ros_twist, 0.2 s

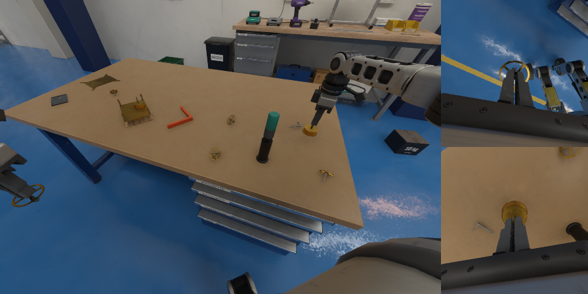R 480 -541 125, 1 0 -100, -65 76 0, 4. L 421 299 195, -1 -1 -100, -40 -92 1, 4. Base. Head -20 45. Camera 117 -27 502, 67 -24 -71, -34 -94 0

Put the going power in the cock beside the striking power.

right_twist: {linear: {x: -0.005, y: 0.021, z: 0.031}, angular: {x: 0.00, y: 0.00, z: 0.22}}
right_gripper: {position: 0.000}
left_twist: {linear: {x: 0.000, y: 0.000, z: 0.000}, angular: {x: 0.00, y: 0.00, z: 0.00}}
left_gripper: {position: 0.000}
cmd_vel: {linear: {x: 0.000, y: 0.000}, angular: {z: 0.00}}
head: {pan: 0.00, tilt: 0.00}
